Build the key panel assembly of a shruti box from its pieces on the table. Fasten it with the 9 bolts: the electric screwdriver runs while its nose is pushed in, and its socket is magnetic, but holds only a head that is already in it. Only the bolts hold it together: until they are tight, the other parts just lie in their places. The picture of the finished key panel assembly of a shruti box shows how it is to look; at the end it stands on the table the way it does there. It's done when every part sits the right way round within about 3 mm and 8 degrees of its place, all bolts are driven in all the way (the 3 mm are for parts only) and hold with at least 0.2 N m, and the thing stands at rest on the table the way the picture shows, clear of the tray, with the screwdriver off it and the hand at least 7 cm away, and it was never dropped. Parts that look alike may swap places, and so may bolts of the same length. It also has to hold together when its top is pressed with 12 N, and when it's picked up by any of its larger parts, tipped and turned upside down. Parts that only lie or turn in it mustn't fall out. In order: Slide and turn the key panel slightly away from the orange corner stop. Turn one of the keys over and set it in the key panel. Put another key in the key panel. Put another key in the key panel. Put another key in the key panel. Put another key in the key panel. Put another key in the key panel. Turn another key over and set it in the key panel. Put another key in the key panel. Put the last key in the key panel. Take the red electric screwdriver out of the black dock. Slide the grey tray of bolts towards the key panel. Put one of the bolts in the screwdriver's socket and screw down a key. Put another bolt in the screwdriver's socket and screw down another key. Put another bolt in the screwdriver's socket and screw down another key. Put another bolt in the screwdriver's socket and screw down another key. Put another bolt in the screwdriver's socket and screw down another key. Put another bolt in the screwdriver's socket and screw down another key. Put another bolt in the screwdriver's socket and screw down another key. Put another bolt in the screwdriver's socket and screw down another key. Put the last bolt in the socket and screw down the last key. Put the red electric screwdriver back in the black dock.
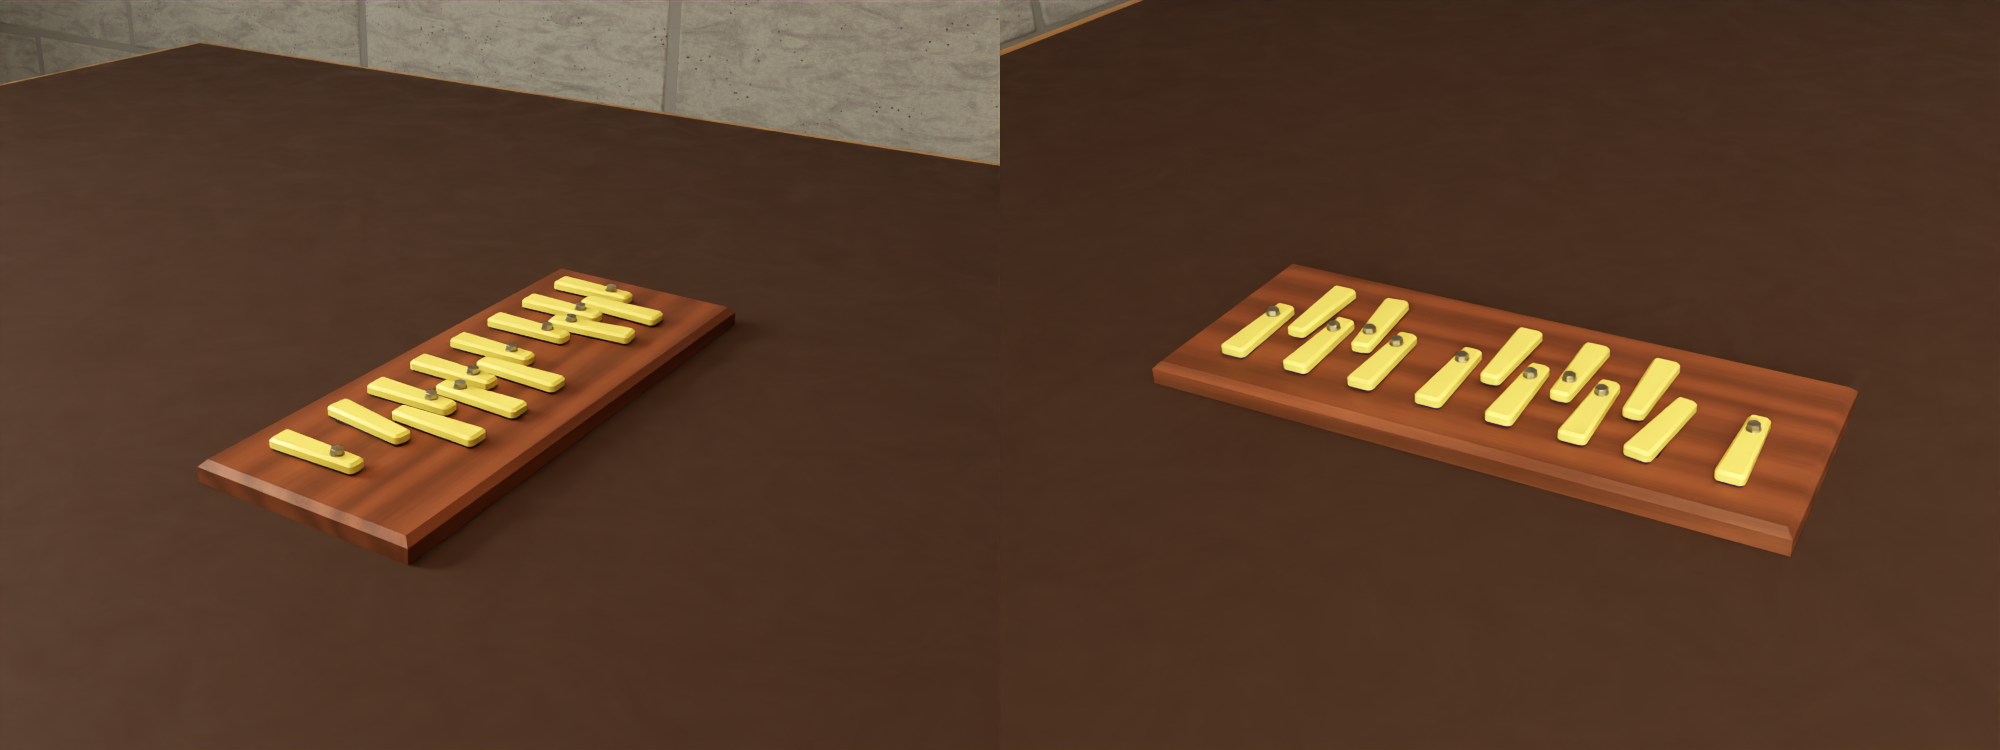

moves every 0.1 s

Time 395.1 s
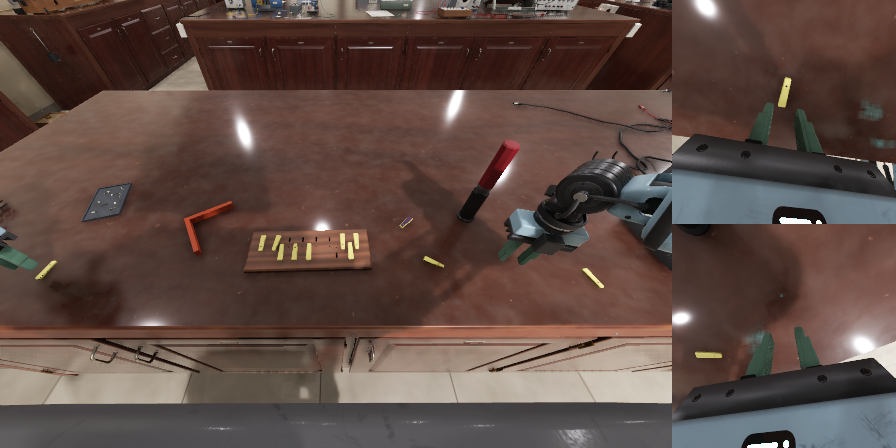C550 R602613316500600500596500473030e638533252 L325613310500600500600500496030e361544244 E500550

R535501501500535500500e506501487
R534501502500536499500
R534500506500536499500
R535501508500535500500
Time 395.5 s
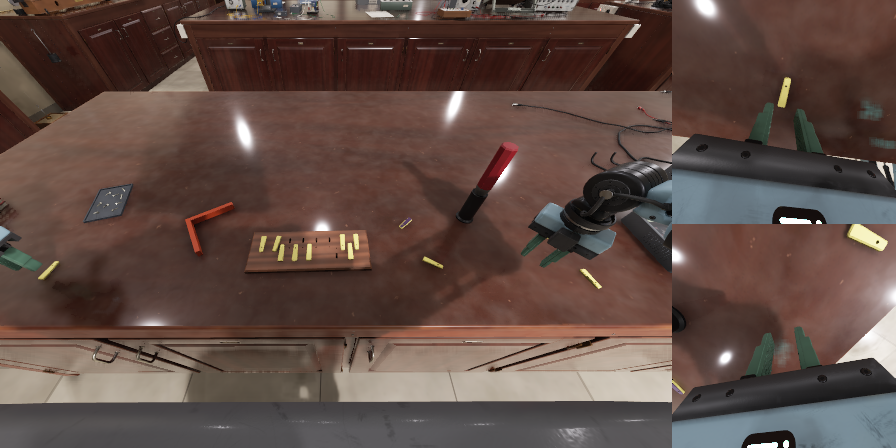C550 R619614318500600500563500423030e640536248 L325614310500600500600500496030e361544244 E500550

R535500514500535500500
R535500518500535500500
R533500524500535499500e491498519
R533500528500535499500
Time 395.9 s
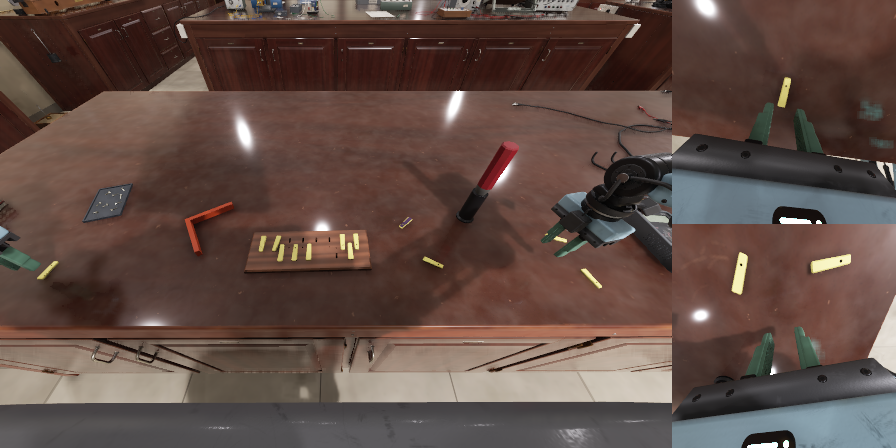C550 R632614325500600500522500402030e638536252 L325614310500600500600500496030e361544244 E500550

R530499529500532500500
R527500527500528500500
R524501523500523499500
R520501519501519499500
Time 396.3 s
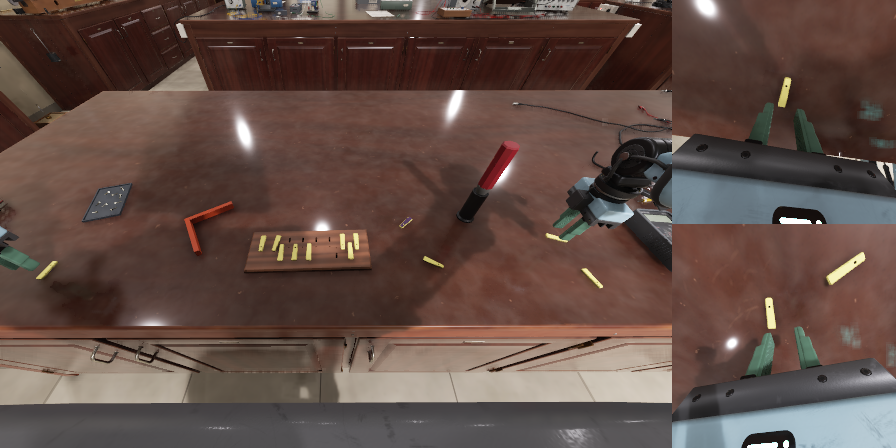C550 R645614337500600499475499403030e630538264 L325613310500600500600500496030e361544244 E500550

R515500515501515499500
R510500510500511500500
R505500505500506500500
R502500502
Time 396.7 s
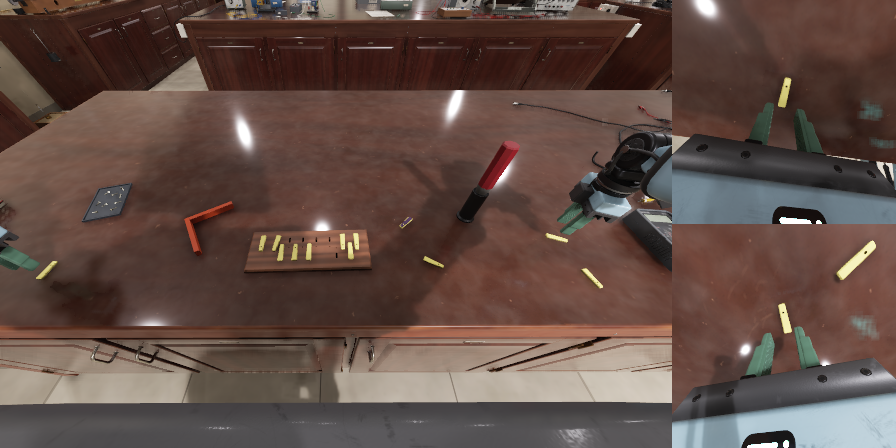C550 R648614341499600500462500408030e625541270 L325613310500600500600500496030e361544244 E500550

hold
hold
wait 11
L500501500
L500506501
